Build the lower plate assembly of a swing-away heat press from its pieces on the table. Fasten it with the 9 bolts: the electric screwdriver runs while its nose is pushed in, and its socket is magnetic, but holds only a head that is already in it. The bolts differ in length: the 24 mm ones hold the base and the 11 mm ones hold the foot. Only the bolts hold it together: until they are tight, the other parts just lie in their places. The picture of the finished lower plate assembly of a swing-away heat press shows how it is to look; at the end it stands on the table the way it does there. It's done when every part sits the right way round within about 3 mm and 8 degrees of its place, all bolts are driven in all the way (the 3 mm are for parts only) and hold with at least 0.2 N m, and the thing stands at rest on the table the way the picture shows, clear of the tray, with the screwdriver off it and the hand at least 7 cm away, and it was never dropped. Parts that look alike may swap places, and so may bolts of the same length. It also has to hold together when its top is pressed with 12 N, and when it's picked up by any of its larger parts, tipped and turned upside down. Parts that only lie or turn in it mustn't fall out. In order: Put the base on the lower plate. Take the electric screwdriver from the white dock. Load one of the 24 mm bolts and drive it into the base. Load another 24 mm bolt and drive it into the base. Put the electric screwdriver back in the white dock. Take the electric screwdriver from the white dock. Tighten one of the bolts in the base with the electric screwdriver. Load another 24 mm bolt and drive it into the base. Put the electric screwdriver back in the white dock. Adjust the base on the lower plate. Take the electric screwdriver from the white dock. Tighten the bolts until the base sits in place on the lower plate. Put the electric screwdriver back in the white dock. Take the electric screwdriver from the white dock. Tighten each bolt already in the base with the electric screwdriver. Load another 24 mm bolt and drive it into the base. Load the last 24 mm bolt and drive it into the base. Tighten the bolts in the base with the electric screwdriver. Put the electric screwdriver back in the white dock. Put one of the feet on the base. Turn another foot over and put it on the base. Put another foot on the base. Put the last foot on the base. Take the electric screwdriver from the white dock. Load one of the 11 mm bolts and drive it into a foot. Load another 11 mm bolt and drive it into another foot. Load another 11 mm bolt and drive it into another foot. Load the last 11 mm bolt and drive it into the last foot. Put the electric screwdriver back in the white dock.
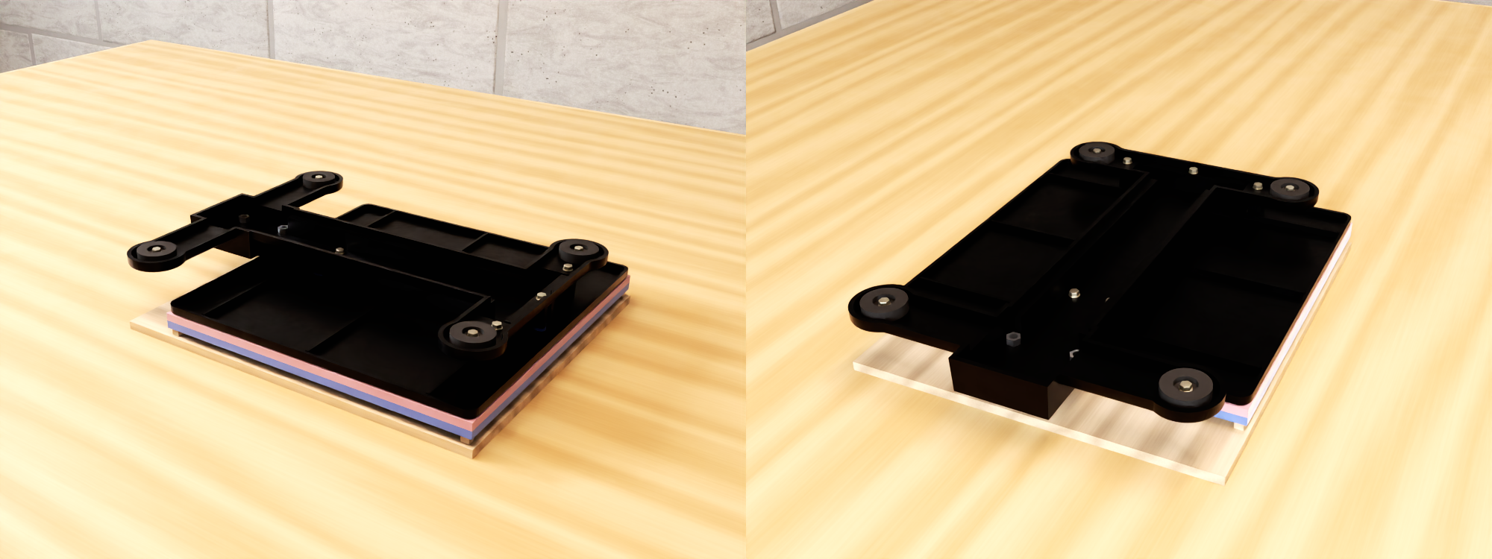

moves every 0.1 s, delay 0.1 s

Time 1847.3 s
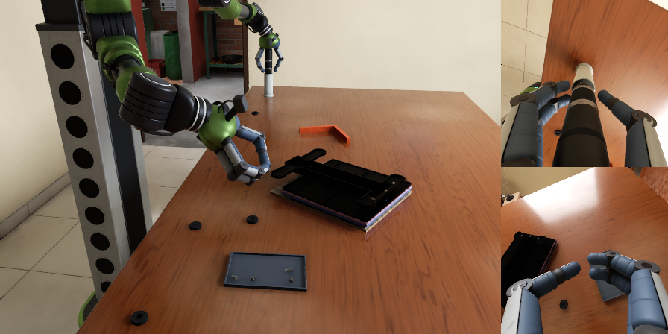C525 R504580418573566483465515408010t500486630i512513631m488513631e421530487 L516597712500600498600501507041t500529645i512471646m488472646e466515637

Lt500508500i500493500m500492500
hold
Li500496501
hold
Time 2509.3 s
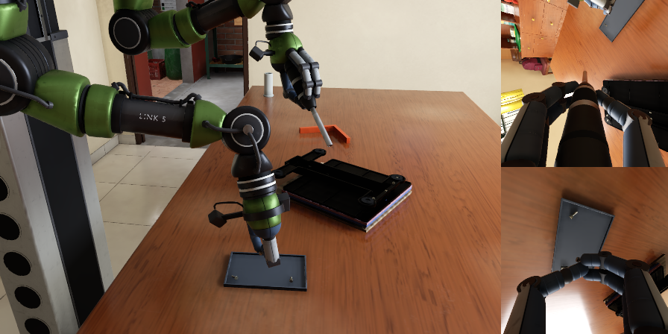C525 R504612406510592539482463591000t500496628i512504630m488504630e412530396 L526558460537568436467573559019t500521645i512484646m488485645e431530507

R513491507526535502500
R513492507526534503500
R513491507527534505500
R513491507527534506500
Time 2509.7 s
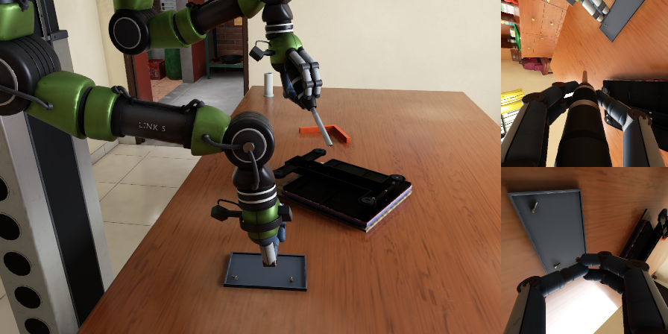C525 R509610409526578556516439578000t500496628i512503630m488504630e414530397 L526558460537568436467573559019t500521645i512484646m488485645e431530507

R514491508527533507500
R514491508528533508500
R515491509528532510500
R514491509529531512500
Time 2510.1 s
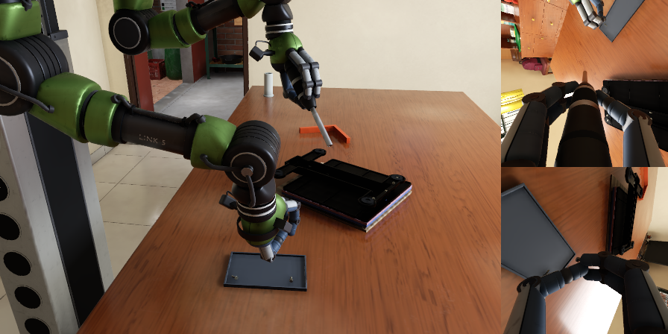C525 R513607411542563565545423546000t500496628i512503630m488504630e417530396 L526558460537568436467573559019t500521645i512484646m488485645e431530507

R515490509529530513500
R516490509529529514500 Lt500468483
R516490510529528516500
R516490510530526517500
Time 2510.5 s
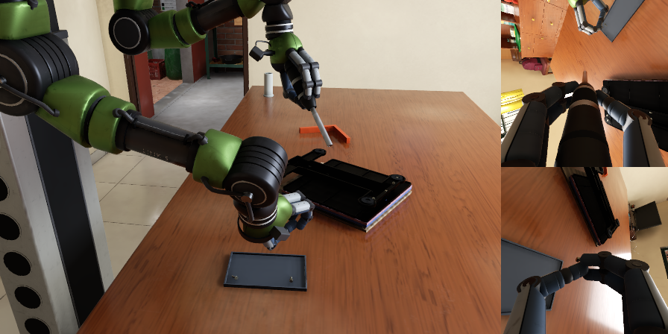C525 R519604415555550567564424504000t500496628i512503630m488504630e421530395 L526558460537568436467573559019t500521645i512484646m488485645e431530507

R516490510530525519500
R515490510531524520500
R516490510531522521500
R516490510531521522500
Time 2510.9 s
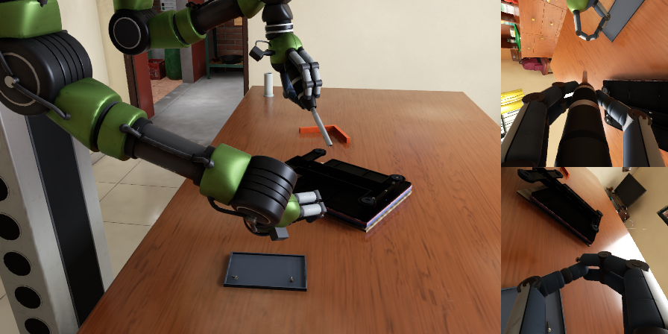C525 R524601418564541565574444463000t500496628i512503630m488504630e427529394 L526558460537568436467573559019t500521645i512484646m488485645e431530507

R516489510531519523500
R516489510531518524500
R516489511530515524500 L498500500
R515490512528513523500 L496502499
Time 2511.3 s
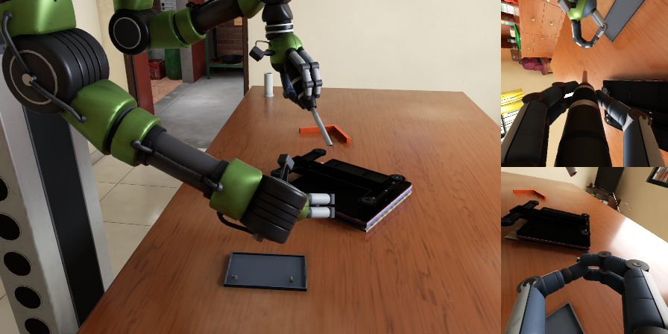C525 R530598421567536565573481435000t500496628i512503630m488504630e434528392 L526558460537568436467573559019t500521645i512484646m488485645e430530507

R513491514524510520500 L494505498
R511492515519508516500 L493509496
R509492516514506511500 L492513494
R506494515 L492517491499500499500
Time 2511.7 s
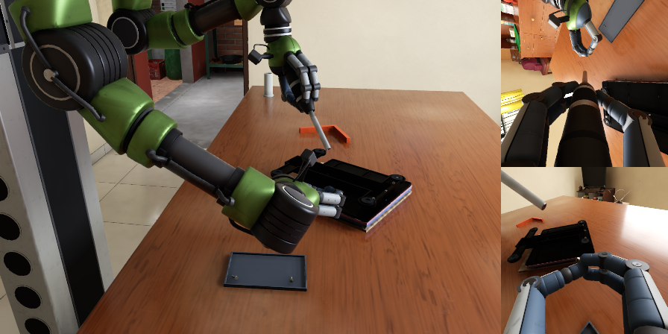C525 R534595425567535566567510427000t500496628i512503630m488504630e440527391 L524561458537568436467573559019t500521645i512484646m488485645e429530507

R504495513504502503500 L493518489
R502496510 L494518488
R501497507 L496515488
L498513489
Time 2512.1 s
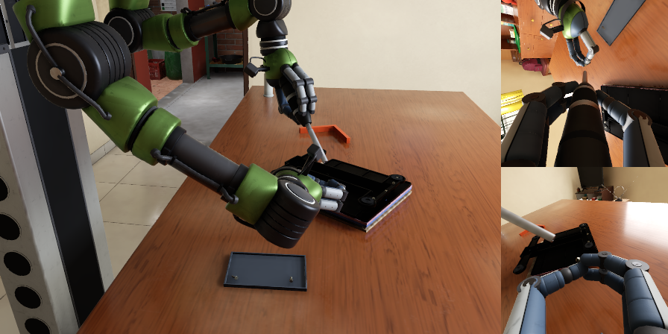C525 R535594429567534566566515426000t500496628i512503630m488504630e441527392 L523566455537567436467574559019t500521645i512484646m488485645e427530508

L499509491
L499506494
L499504496
hold
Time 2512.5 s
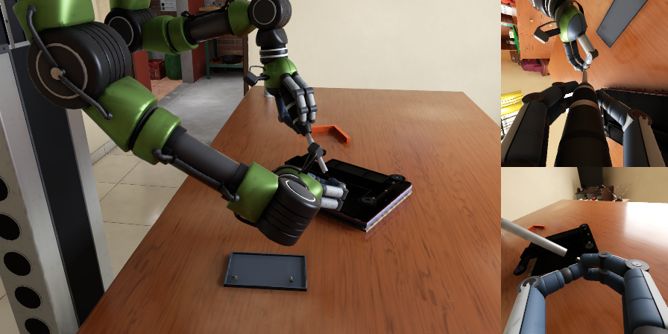C525 R535594429567534566566515426000t500496628i512503630m488504630e441527392 L523569452537567436467574559019t500521645i512484646m488485645e427530509

hold
hold
hold
hold
hold
hold
L499498501
hold
hold
hold
hold
L499499500
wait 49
L499499500
L499500497
L500501495
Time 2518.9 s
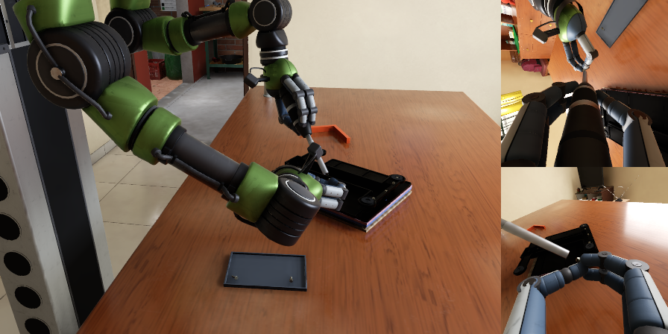C525 R535594429567534566566515426000t500496628i512503630m488504630e441527392 L523570452537567436468574559019t500521645i512484646m488485645e428530508

L501502494
L501503495
L501503496
L501502497
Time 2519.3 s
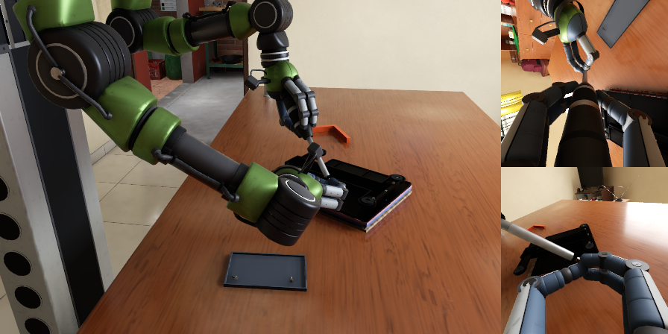C525 R535594429567534566566515426000t500496628i512503630m488504630e441527392 L523571450537567436467574559019t500521645i512484646m488485645e429530508

L500501497
L500501498499499502500
L499501499497495505500
L500501499494488512500
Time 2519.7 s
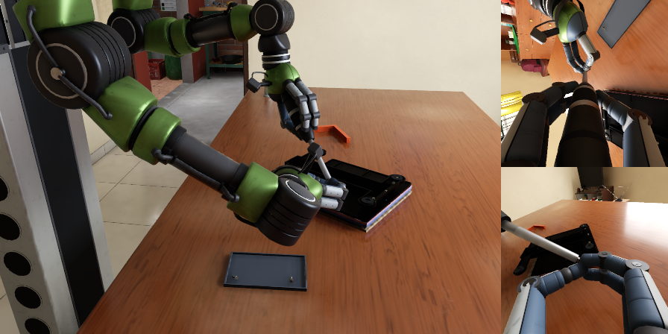C525 R535594429567534566566515426000t500496628i512503630m488504630e441527392 L524571449537567436467574558019t500521645i512484646m488485645e430530508

L499500500489478521500
L500500500484470530500
Rm500498499 L500499500481464536500
Ri500499499 L499499501479462538500
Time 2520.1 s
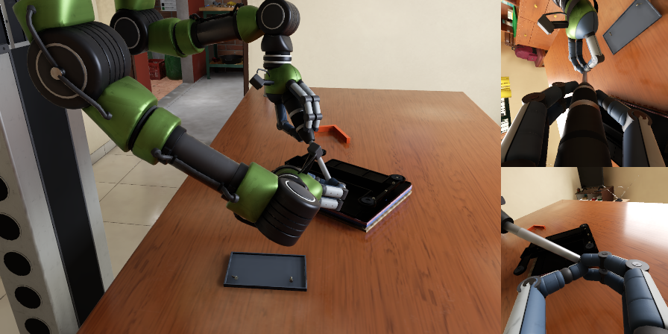C525 R535594429567534566566515426000t500496628i512504630m488504630e441527392 L524572449538567436439570538019t500521645i512484646m488485645e433530506

Rm500497499 L499499501479461539500
Rt500502500i500498499 L499499501479461539500
Rt500502499 L499500501479461539500
L499500501479461539500
